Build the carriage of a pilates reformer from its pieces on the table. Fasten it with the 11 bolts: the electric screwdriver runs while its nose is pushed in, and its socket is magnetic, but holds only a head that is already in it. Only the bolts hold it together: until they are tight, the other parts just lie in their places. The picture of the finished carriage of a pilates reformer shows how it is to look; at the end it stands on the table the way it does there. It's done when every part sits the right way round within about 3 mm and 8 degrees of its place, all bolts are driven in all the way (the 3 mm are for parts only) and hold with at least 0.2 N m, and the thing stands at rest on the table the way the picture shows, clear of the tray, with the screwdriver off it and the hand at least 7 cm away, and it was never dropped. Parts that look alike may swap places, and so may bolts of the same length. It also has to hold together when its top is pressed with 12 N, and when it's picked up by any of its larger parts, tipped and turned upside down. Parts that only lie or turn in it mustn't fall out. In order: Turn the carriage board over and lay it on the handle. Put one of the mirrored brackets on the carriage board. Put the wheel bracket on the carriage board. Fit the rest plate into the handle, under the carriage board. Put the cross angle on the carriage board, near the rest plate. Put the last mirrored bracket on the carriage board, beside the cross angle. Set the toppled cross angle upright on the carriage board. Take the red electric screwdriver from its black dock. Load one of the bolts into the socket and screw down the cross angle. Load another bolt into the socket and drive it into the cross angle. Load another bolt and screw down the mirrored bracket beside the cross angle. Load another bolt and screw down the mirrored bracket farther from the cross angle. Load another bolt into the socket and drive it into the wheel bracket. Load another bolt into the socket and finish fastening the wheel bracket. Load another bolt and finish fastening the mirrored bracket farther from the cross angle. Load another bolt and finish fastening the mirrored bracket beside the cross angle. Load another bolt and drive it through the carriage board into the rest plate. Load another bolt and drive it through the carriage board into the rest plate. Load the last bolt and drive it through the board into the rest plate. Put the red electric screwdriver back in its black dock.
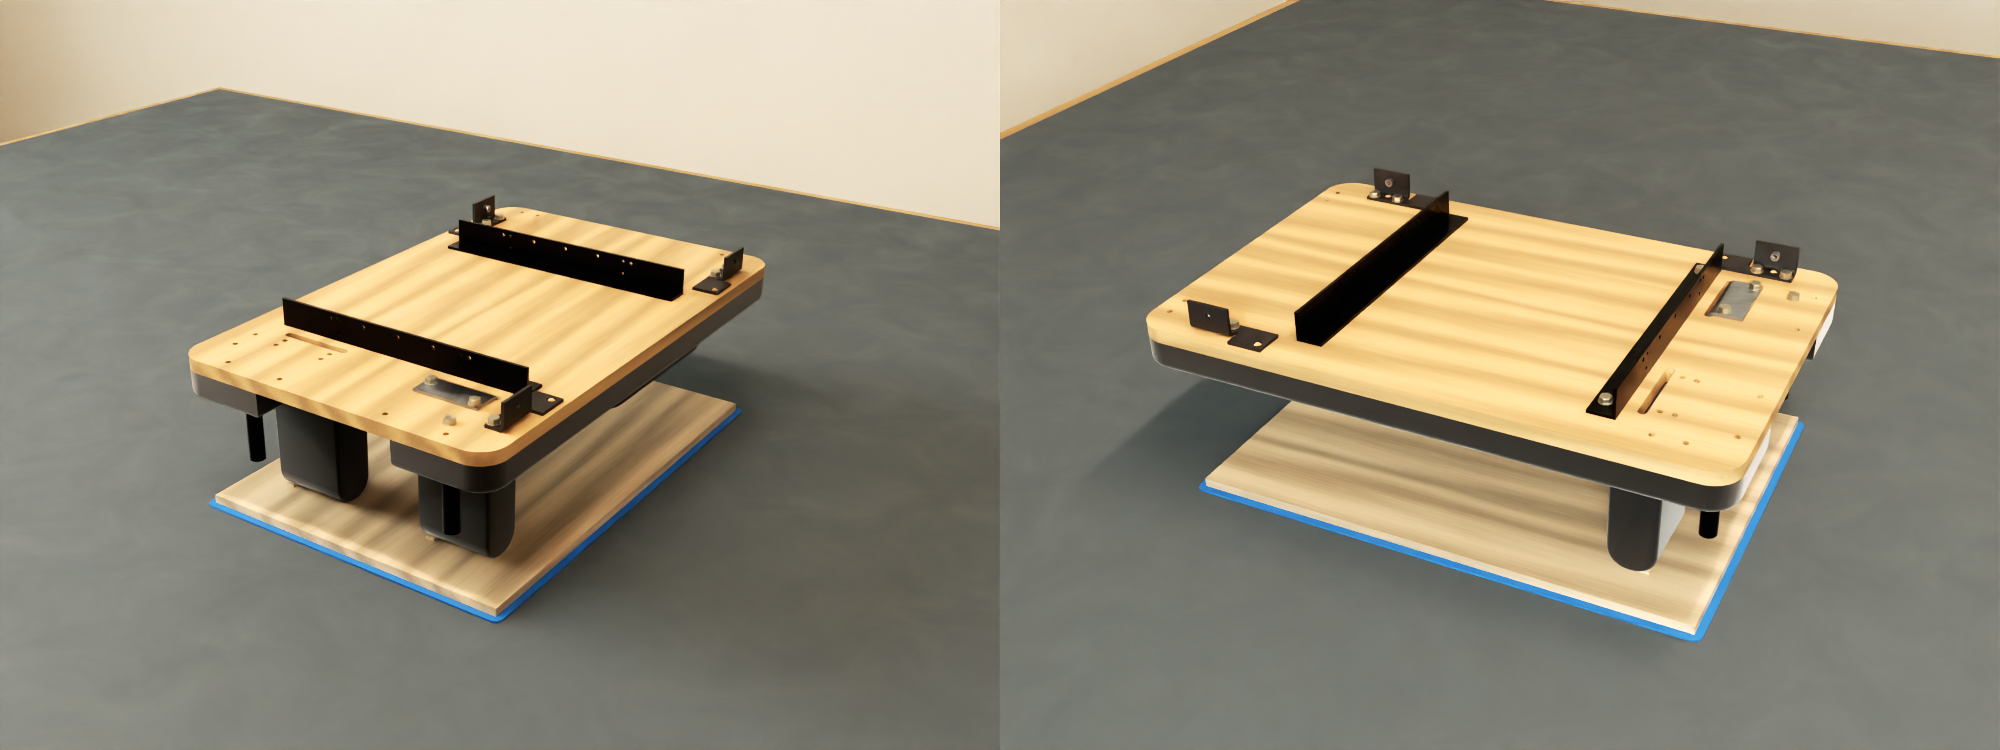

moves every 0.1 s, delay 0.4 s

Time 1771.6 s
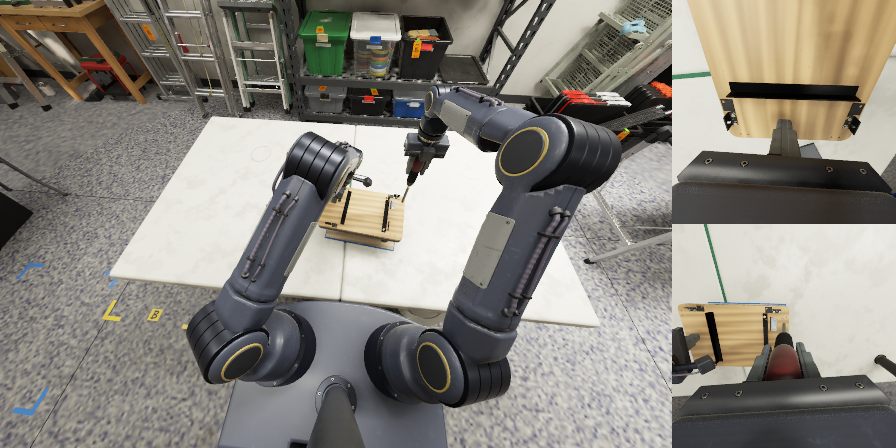C558 R564632376500600501599500490034e569550301 L498673378480598506473501404000e493567314

hold
hold
hold
hold
hold
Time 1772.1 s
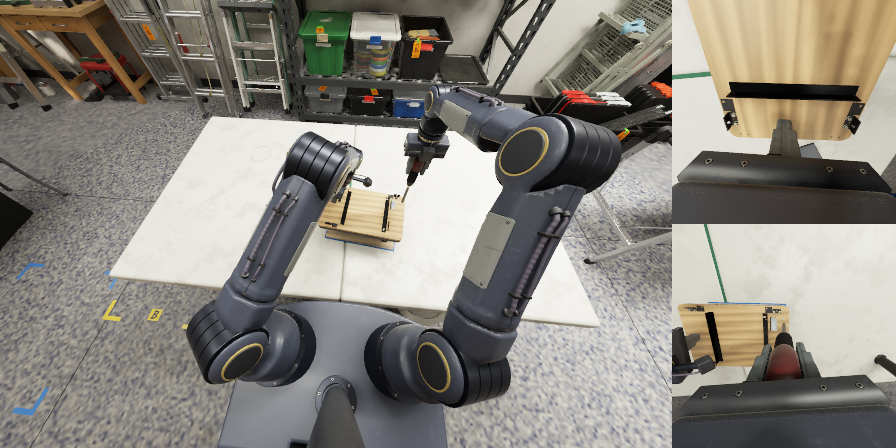C558 R564632376500600501599500490034e569550301 L498673378480598506473501404000e493567314

hold
hold
hold
hold
hold
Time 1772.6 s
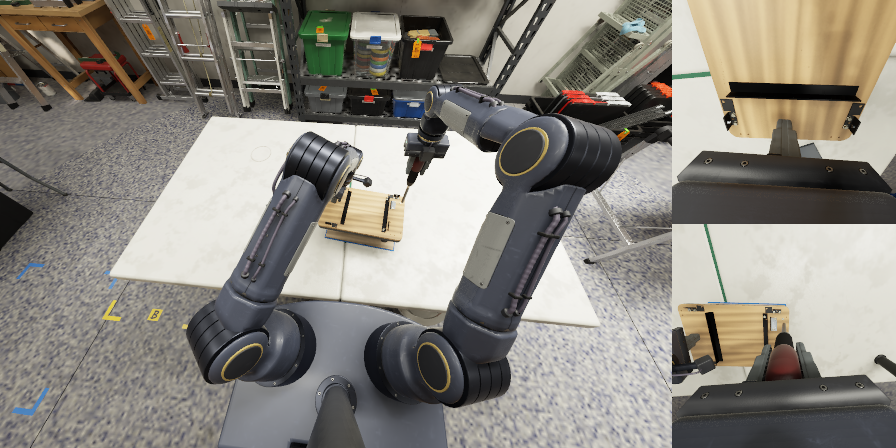C558 R564632376500600501599500490034e569550301 L498673378480598506473501404000e493567314

hold
hold
hold
hold
hold
